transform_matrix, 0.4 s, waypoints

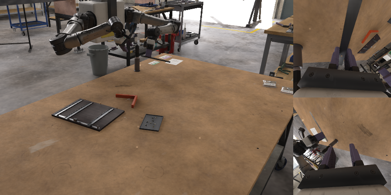R 450 -211 276, 0 54 -84, 1 -84 -54, 40. L 420 31 163, 16 -51 -84, 51 -69 51, 18. Base. Camera 1571 -1389 705, -57 70 -43, 77 64 2
right matrix: 1.000 0.005 -0.001 0.450 0.005 -0.843 0.539 -0.211 0.002 -0.538 -0.843 0.276; gripper: 0.040
left matrix: 0.842 0.514 0.161 0.420 0.517 -0.687 -0.510 0.031 -0.151 0.513 -0.845 0.163; gripper: 0.018
base: 0.000 0.000 0.000

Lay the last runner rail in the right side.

right matrix: 1.000 0.009 0.005 0.471 -0.001 -0.373 0.928 -0.130 0.010 -0.928 -0.373 0.308
left matrix: 0.967 0.214 0.139 0.424 0.214 -0.387 -0.897 0.018 -0.138 0.897 -0.420 0.254; gripper: 0.010
